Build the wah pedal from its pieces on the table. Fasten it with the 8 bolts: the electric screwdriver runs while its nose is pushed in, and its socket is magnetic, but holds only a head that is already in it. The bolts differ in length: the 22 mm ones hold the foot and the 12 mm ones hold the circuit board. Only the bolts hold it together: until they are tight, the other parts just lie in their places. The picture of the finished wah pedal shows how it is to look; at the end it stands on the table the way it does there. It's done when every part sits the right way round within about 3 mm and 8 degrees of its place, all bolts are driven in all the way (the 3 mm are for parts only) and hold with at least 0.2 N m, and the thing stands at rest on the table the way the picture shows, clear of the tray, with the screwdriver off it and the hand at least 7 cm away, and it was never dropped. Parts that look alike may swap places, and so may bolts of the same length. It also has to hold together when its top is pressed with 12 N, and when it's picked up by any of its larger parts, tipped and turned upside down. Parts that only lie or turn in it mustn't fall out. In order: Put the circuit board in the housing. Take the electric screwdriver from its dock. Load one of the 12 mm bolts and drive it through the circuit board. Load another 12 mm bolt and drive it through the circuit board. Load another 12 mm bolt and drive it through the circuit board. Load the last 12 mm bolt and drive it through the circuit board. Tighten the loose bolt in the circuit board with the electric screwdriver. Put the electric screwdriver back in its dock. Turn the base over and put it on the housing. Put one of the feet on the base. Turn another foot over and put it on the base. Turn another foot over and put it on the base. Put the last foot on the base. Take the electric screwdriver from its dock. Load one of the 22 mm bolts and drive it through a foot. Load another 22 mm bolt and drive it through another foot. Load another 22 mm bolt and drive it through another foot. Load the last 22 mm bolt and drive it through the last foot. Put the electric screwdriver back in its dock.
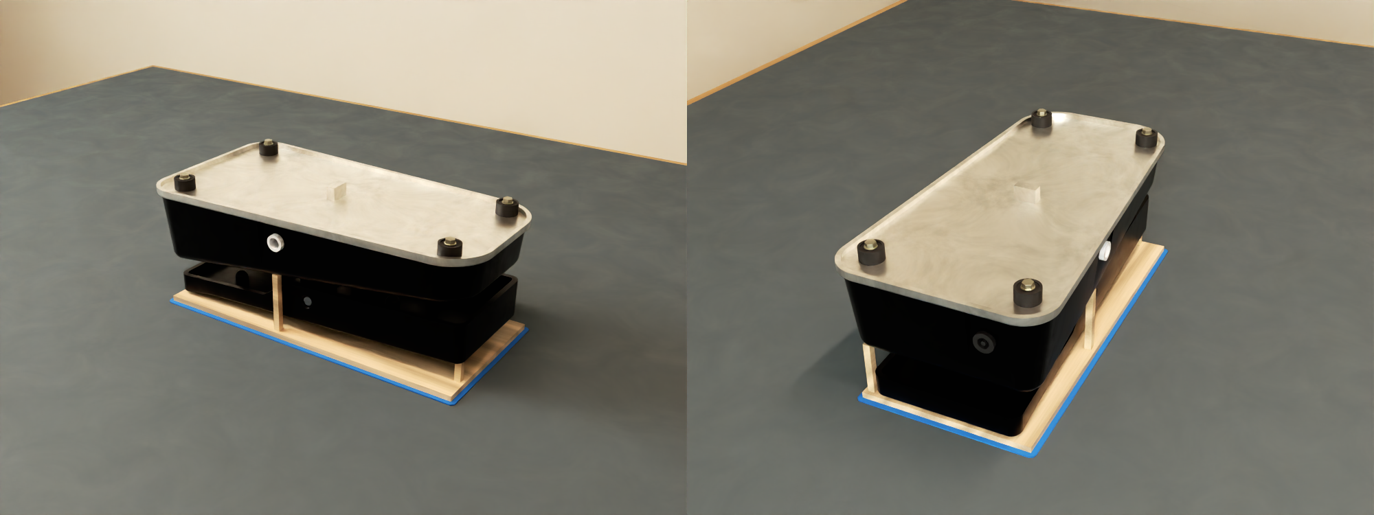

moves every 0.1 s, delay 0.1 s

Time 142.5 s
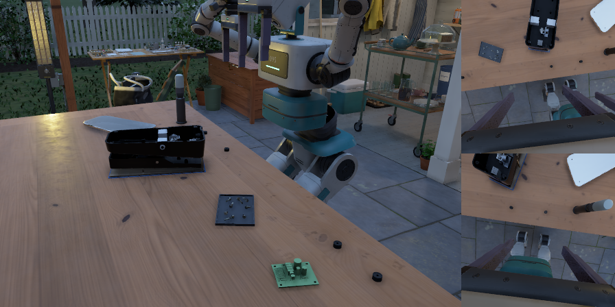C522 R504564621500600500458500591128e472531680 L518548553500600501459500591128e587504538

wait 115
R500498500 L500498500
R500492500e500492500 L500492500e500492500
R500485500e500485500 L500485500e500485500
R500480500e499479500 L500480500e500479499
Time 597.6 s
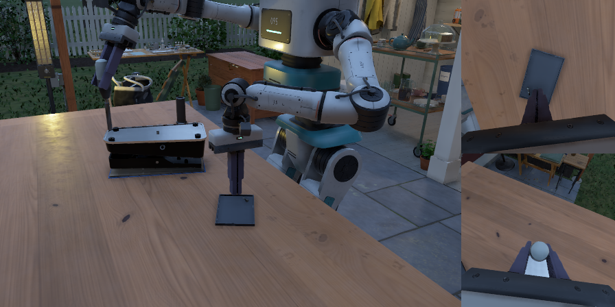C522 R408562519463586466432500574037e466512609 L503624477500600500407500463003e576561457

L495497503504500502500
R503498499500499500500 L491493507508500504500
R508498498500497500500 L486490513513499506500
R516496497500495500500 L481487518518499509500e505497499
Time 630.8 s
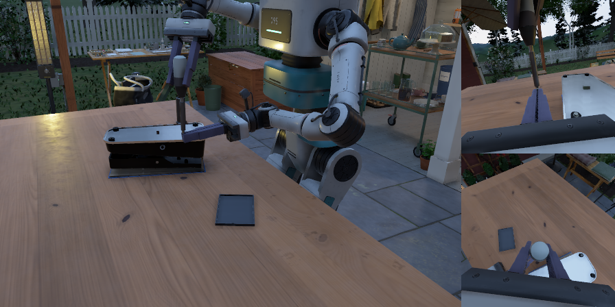C522 R465558503480586453408500539037e468504609 L466596507408513464464501593003e566573467

R500506500
R499506500
hold
R500503499
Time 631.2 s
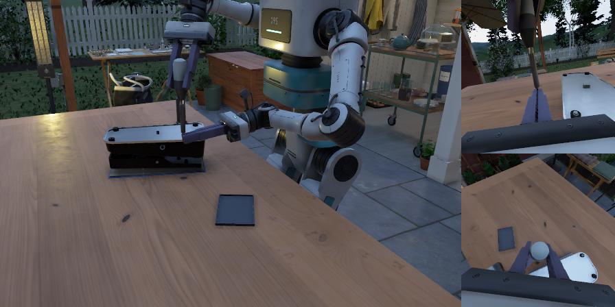C522 R465560503480586453408500538037e468505609 L466597507408514464464501593003e566574467

R501503499 L500496500
hold
R501504501
hold
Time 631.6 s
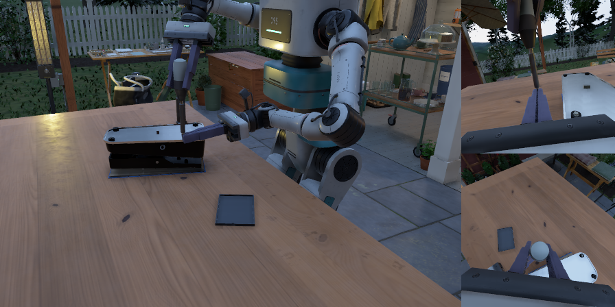C522 R465560502480586453408499538037e468505609 L466596507408513464464501593002e566574467

R500503501
R500504500 L500498500499500503500
R500505500 L499497500498500506500
R501505500 L499498500497500508500
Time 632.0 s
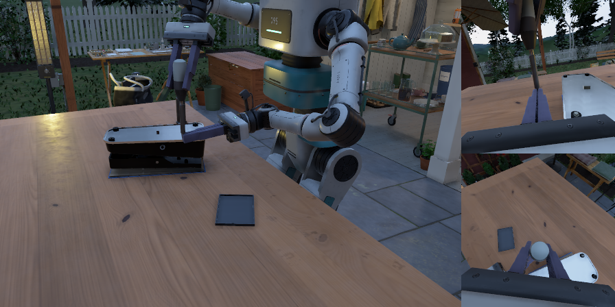C522 R465560502480586453408500538037e468506609 L466596507407510464464501593002e566574468

R501505500 L499498501497500509500
R501505500 L500498501497500506500
hold
hold
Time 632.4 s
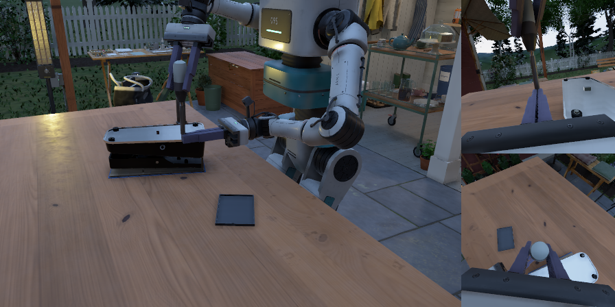C522 R465561503480586453408499538037e468506609 L466596507407502464464501593002e566576469

R500503501
R500501500
R500499500
R501499500 L500498500500500501500
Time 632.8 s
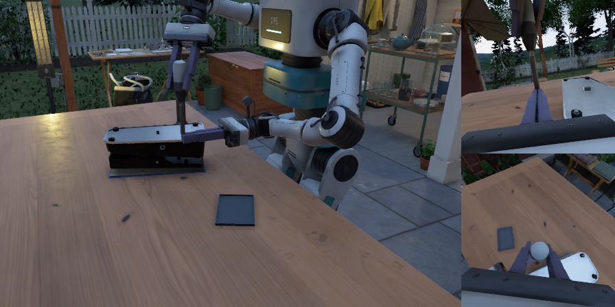C522 R465561503480586453408500538037e468506609 L466596507407502464464501593003e566576469

R501500500
hold
hold
hold
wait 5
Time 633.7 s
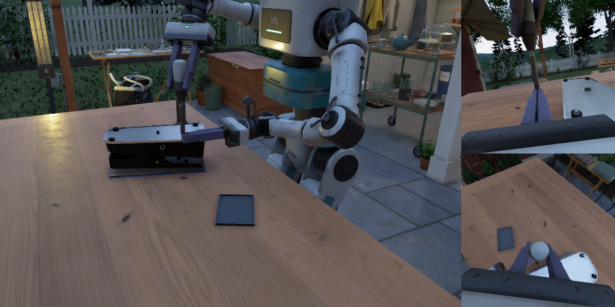C522 R465560503480586453408499538037e468505609 L466596507407501464464500593003e566576469

hold
L500499500500500501537
hold
hold
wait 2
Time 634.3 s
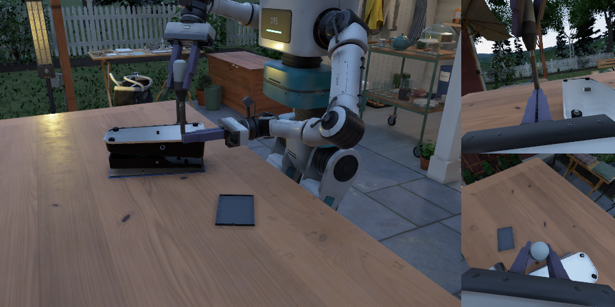C522 R465560503480586453408499538037e468505609 L466596507407501464464500593006e566576469

hold
hold
hold
hold
R500496500 L501501501
